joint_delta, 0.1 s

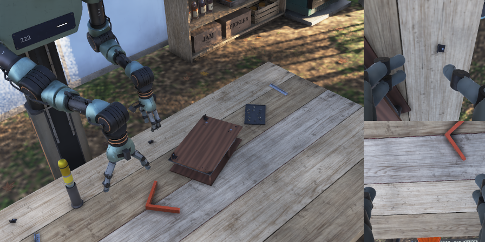R joints 47 -20 45 -13 -94 -76, 619 -46 1068, 0 0 -100, 0 100 0, 126, tips 0 -75 146, 12 74 147, -12 74 147. L joints -24 6 110 5 -86 -1, 284 264 902, 0 0 -100, -100 6 0, 49, tips 0 34 146, 12 -33 147, -12 -33 147. Torso joints 943. Base. Camera 1483 -428 2012, -63 45 -63, 63 77 -8

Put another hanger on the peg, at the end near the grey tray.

R501500497501502500500 L444512521509535452501t500500500i500501500m500500501 B500500500
